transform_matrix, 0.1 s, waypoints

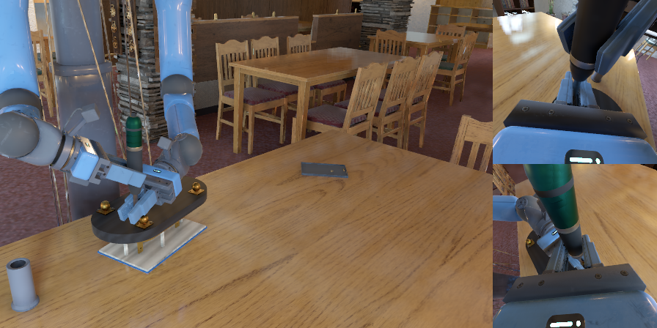R 529 -106 216, 10 87 -49, 99 -14 -4, 30. L 536 -125 139, 47 -83 -29, -86 -50 5, 14. Base. Camera 1291 -403 573, -74 55 -38, 58 81 3
right matrix: 0.100 0.990 0.101 0.529 0.481 -0.137 0.866 -0.106 0.871 -0.038 -0.490 0.216; gripper: 0.030
left matrix: 0.185 -0.862 0.471 0.536 -0.227 -0.504 -0.833 -0.125 0.956 0.047 -0.289 0.139; gripper: 0.014
base: 0.000 0.000 0.000

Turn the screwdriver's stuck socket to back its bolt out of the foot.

right matrix: 0.096 0.990 0.106 0.529 0.469 -0.139 0.872 -0.106 0.878 -0.034 -0.478 0.217; gripper: 0.000
left matrix: 0.175 -0.865 0.470 0.536 -0.240 -0.500 -0.832 -0.124 0.955 0.033 -0.295 0.139; gripper: 0.019
base: 0.000 0.000 -0.001
